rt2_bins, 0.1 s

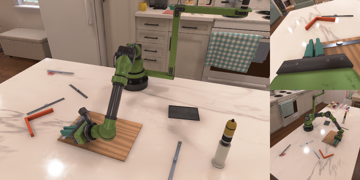R 515 -129 38, -3 -95 -32, -100 3 0, 10. Camera 988 351 632, -79 -28 -54, -33 95 -1

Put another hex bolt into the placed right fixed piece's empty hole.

0 128 128 128 128 128 128 192
